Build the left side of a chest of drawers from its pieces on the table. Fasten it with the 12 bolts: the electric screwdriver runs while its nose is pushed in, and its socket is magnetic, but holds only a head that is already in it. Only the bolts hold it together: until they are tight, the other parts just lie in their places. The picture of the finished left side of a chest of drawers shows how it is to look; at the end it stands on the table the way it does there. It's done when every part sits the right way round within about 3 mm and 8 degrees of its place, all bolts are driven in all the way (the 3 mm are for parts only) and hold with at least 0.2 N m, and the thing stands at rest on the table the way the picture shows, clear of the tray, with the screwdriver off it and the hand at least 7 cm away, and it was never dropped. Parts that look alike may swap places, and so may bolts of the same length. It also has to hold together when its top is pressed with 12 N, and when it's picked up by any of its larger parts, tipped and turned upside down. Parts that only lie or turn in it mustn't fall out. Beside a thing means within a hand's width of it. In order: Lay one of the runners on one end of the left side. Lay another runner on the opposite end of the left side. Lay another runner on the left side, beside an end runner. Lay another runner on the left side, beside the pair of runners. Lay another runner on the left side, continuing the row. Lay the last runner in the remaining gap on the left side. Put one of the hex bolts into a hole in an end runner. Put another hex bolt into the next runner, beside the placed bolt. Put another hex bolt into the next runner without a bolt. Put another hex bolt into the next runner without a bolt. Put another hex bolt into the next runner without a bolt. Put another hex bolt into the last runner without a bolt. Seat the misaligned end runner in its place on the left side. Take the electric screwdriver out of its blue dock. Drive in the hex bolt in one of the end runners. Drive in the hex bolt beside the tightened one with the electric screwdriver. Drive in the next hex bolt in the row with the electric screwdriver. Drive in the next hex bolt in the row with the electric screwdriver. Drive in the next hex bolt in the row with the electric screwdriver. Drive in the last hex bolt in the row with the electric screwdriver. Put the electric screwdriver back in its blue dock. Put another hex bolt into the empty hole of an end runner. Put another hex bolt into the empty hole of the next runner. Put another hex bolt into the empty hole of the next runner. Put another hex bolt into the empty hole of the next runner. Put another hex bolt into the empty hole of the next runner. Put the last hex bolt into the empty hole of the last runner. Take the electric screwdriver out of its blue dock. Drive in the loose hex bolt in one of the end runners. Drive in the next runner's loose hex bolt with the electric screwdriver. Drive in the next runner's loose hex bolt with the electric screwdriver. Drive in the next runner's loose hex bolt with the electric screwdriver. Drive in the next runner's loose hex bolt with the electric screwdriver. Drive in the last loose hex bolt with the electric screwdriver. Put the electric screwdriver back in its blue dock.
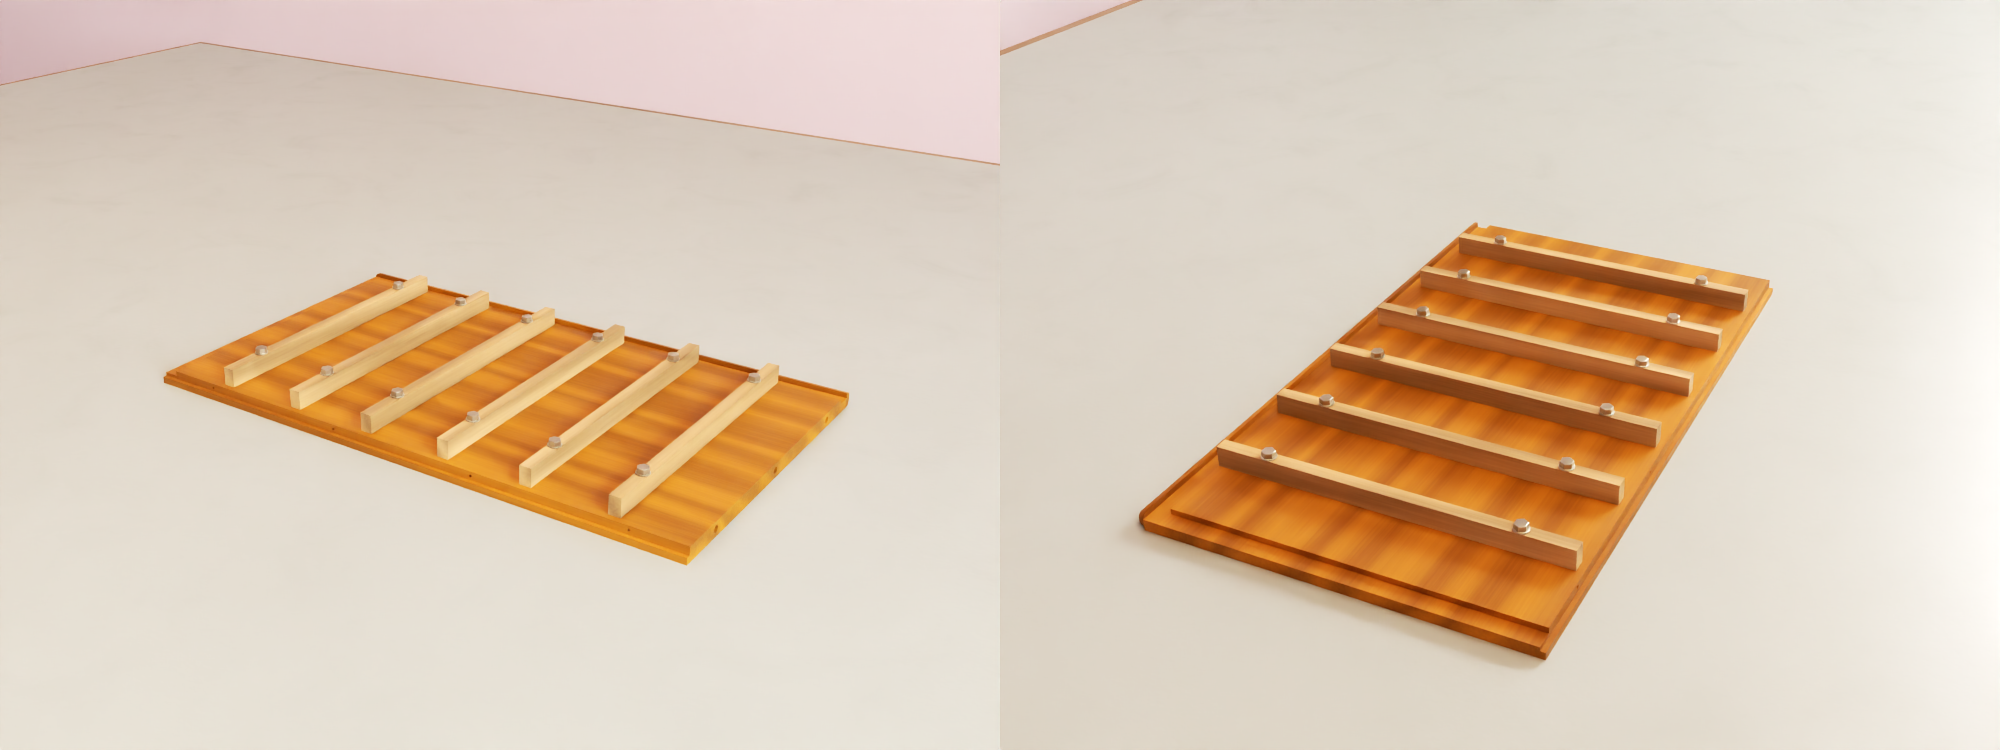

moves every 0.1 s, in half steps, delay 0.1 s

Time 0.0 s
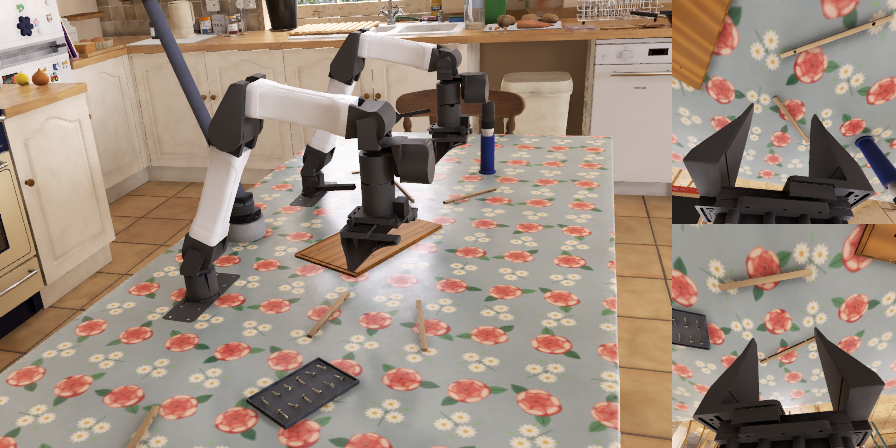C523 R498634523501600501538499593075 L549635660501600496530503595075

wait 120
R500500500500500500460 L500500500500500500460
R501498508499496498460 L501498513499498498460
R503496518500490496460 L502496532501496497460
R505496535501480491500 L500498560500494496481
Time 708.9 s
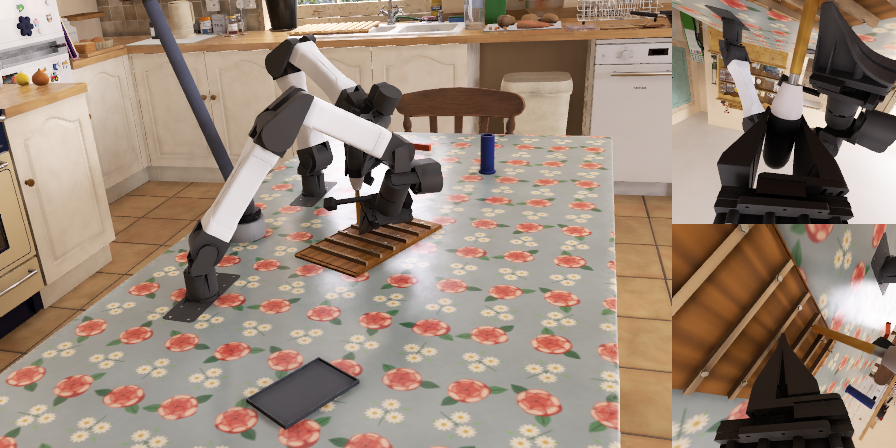C523 R501655602481579558474439575000 L498623612462518409592501461036

hold
hold
hold
L489602539
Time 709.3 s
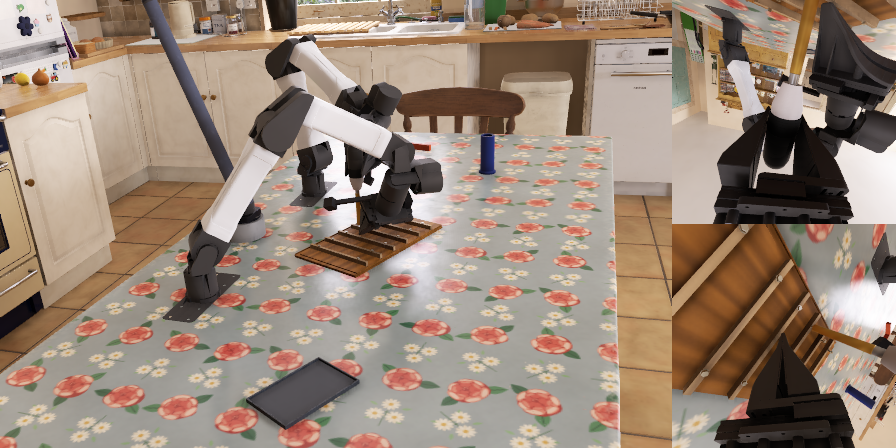C523 R501655602481579558474439575000 L498623612462518409592501461036

hold
L489602539
hold
hold
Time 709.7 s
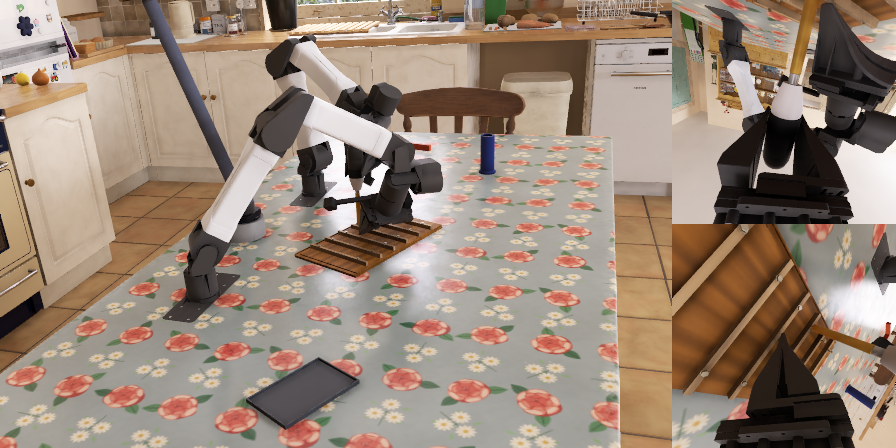C523 R501655602481579558474439575000 L498623612462518409592501461036

L488604539
hold
hold
hold
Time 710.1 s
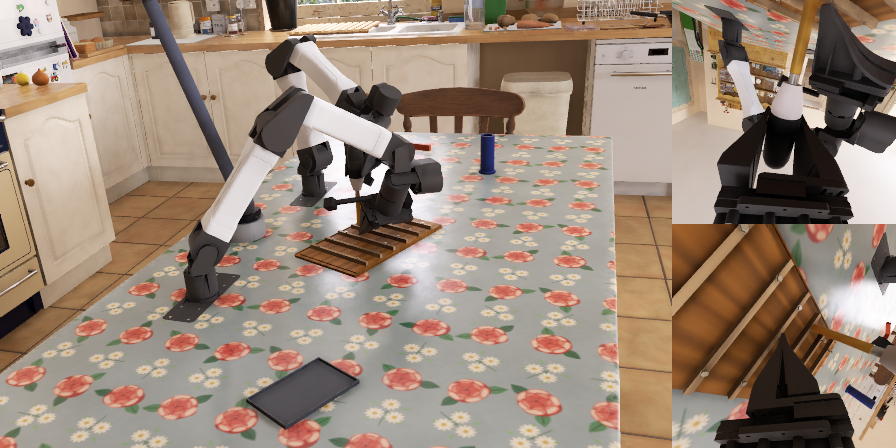C523 R501655602481579558474439575000 L498623612462518409592501461036

hold
hold
hold
hold
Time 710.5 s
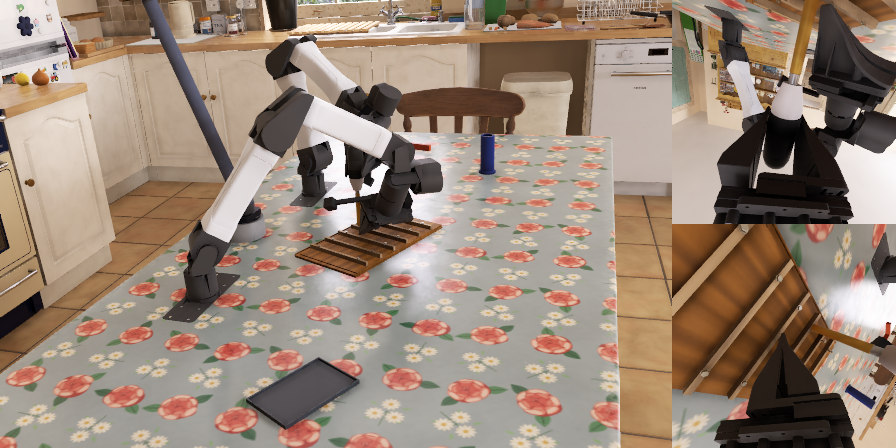C523 R501655602481579558474439575000 L499623612462518409592501461036

hold
hold
hold
hold
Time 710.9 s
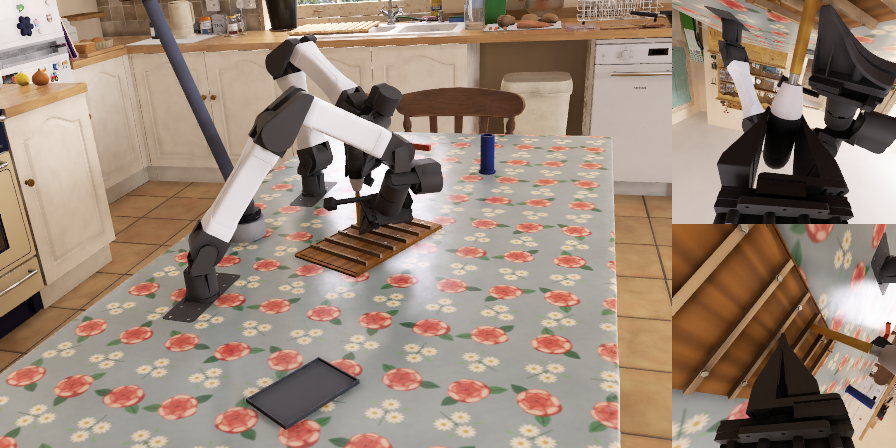C523 R501655602481579558474439575000 L499623612462518409592501461036

hold
L488602539
hold
hold
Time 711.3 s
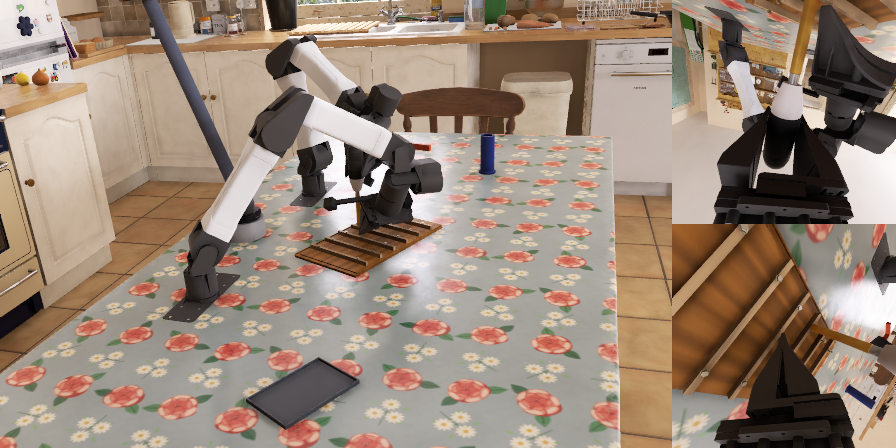C523 R501655602481579558474439575000 L498623612462518409592501461036

hold
L488602539
hold
hold
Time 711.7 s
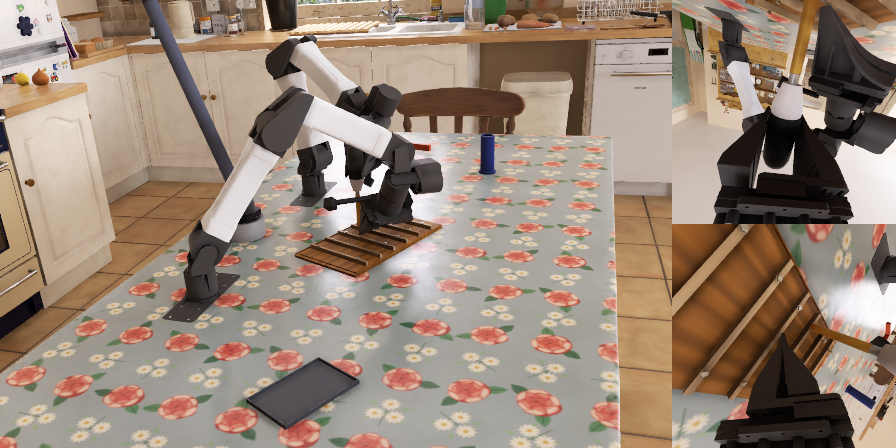C523 R501655602481579558474439575000 L498624612462518409592501461036

hold
L488602539
hold
hold
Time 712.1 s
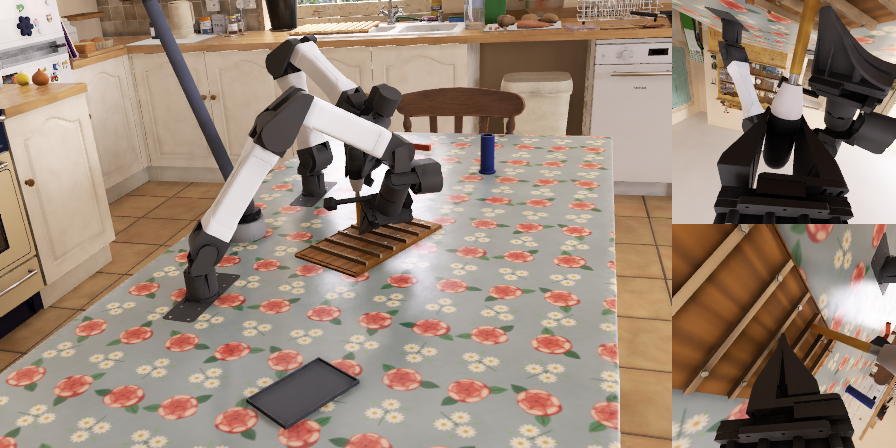C523 R501655602481579558474439575000 L498624612462518409592501461036

hold
hold
hold
hold
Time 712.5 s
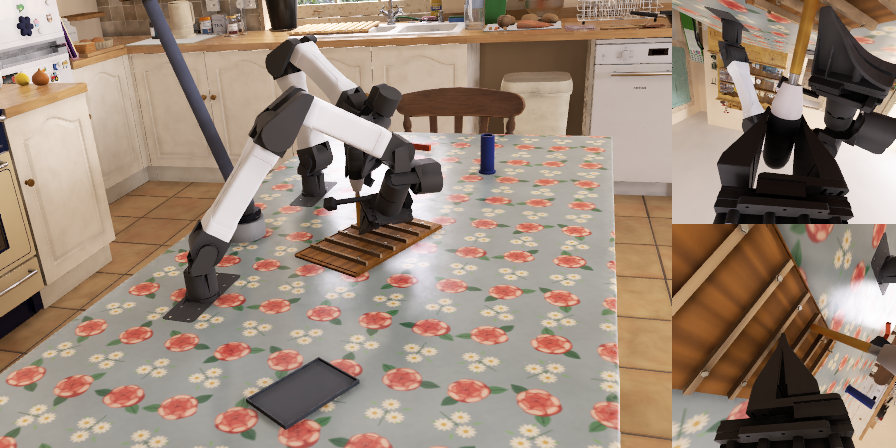C523 R501655602481579558474439575000 L498624612462518409592501461036

hold
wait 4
L489588532536484525500
L494562522526490518500
L499530513515494511500
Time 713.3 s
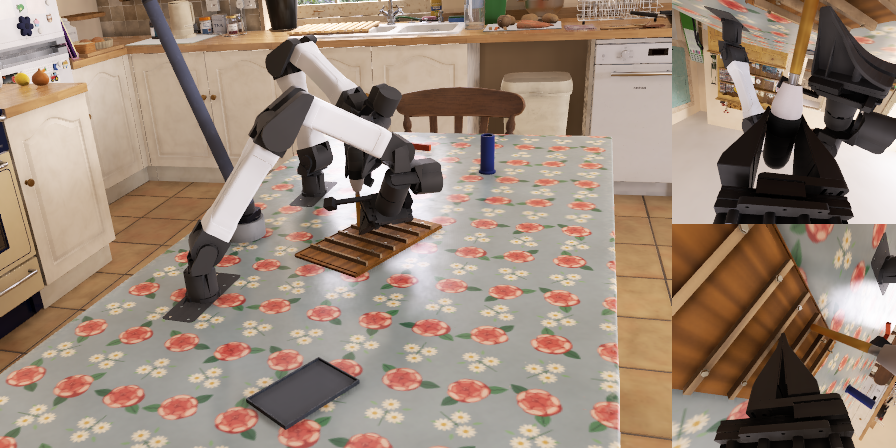C523 R501655602481579558474439575000 L499624612462518409592501462036

L502498506501500502500
L503472497493502494500
L503452490486506486500
L506434487479508480500
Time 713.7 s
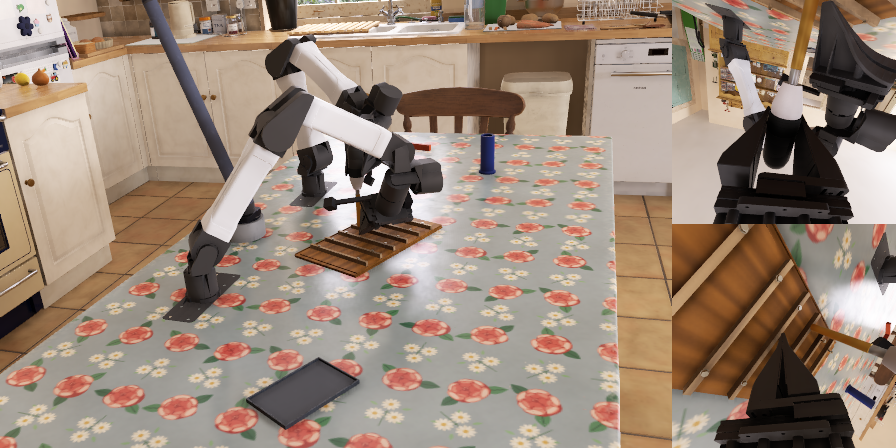C523 R501655602481579558474439575000 L499623612461517409592501461036

L507418484474510478500
L507410484473510476500
L504406483
L506412487476508477500
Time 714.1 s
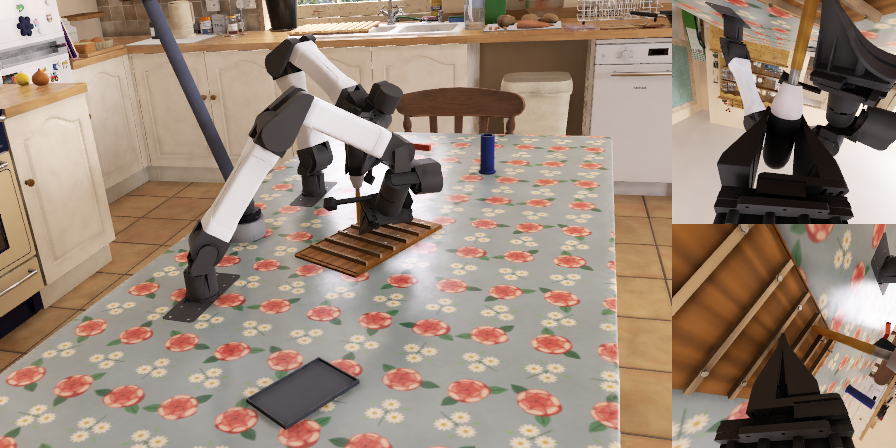C523 R501655602481579558474439575000 L499618611461516409592497460036

L500440494484506487500
L496464500493506494500
L494470500497504499500
L495468498
